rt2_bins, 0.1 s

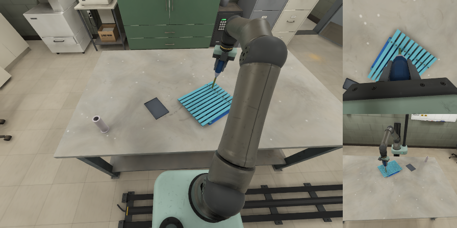R 665 -142 185, 1 1 -100, -29 -96 -1, 33. Base. Camera 5 149 670, 57 -1 -82, -2 -100 0

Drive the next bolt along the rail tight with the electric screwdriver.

0 128 128 128 128 128 128 200 128 128 128
